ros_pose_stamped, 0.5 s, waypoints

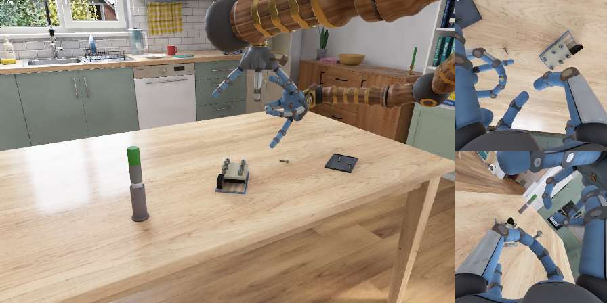R 732 -206 198, 4 99 -9, 100 -4 0, 0, tips 0 -7 161, 127 0 171, 0 7 161, -127 0 172. L 743 -137 255, -1 0 -100, -64 77 1, 21, tips 0 20 162, 146 0 157, 0 -20 163, -146 0 158. Base. Camera 19 726 524, 66 -65 -38, -70 -71 0
right_pose: {position: {x: 0.7322, y: -0.2060, z: 0.1980}, orientation: {x: -0.534, y: -0.511, z: -0.485, w: 0.468}}
right_gripper: {position: 0.0000}
right_thumb: {thumb_x: 0.0000, thumb_y: -0.0074, thumb_z: 0.1613}
right_index: {index_x: 0.1268, index_y: -0.0001, index_z: 0.1712}
right_middle: {middle_x: 0.0003, middle_y: 0.0070, middle_z: 0.1612}
right_ring: {ring_x: -0.1267, ring_y: 0.0001, ring_z: 0.1717}
left_pose: {position: {x: 0.7434, y: -0.1369, z: 0.2549}, orientation: {x: 0.341, y: -0.940, z: -0.002, w: 0.002}}
left_gripper: {position: 0.0212}
left_thumb: {thumb_x: 0.0000, thumb_y: 0.0204, thumb_z: 0.1624}
left_index: {index_x: 0.1463, index_y: 0.0000, index_z: 0.1571}
left_middle: {middle_x: 0.0000, middle_y: -0.0204, middle_z: 0.1627}
left_ring: {ring_x: -0.1457, ring_y: -0.0001, ring_z: 0.1576}
base: {forward: 0.0000, left: 0.0000, turn_left: 0.000}

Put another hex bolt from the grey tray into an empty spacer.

right_pose: {position: {x: 0.7441, y: -0.1619, z: 0.2039}, orientation: {x: -0.497, y: -0.502, z: -0.499, w: 0.502}}
right_thumb: {thumb_x: 0.0000, thumb_y: -0.0057, thumb_z: 0.1594}
right_index: {index_x: 0.1263, index_y: -0.0001, index_z: 0.1718}
right_middle: {middle_x: 0.0003, middle_y: 0.0038, middle_z: 0.1587}
right_ring: {ring_x: -0.1262, ring_y: 0.0001, ring_z: 0.1713}
left_pose: {position: {x: 0.7438, y: -0.1567, z: 0.2561}, orientation: {x: 0.340, y: -0.940, z: 0.000, w: 0.001}}
left_gripper: {position: 0.0215}
left_thumb: {thumb_x: 0.0000, thumb_y: 0.0205, thumb_z: 0.1624}
left_index: {index_x: 0.1470, index_y: 0.0000, index_z: 0.1569}
left_middle: {middle_x: 0.0000, middle_y: -0.0202, middle_z: 0.1621}
left_ring: {ring_x: -0.1455, ring_y: -0.0002, ring_z: 0.1576}
base: {forward: -0.0001, left: 0.0001, turn_left: 0.000}
